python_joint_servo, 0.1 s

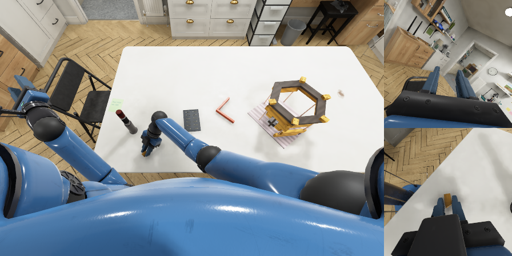R joints -45 30 49 40 -84 -99, 339 247 23, -48 43 -77, 67 74 0, 22. L joints 45 0 130 1 -35 -150, 451 589 418, 70 71 8, 58 -64 50, 40. Torso joints 681. Base. Head 0 64. Camera 92 0 826, 44 0 -90, 0 -100 0
right.servo_j([-0.786, 0.523, 0.863, 0.702, -1.466, -1.725])
right.gripper.move(0.022)
left.servo_j([0.793, -0.001, 2.275, 0.012, -0.616, -2.626])
left.gripper.move(0.040)
torso.move(0.681)
base.move(0.000, 0.000, 0.000)
head.move(0.001, 1.119)

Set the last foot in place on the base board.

right.gripper.move(0.000)
head.move(0.004, 1.119)
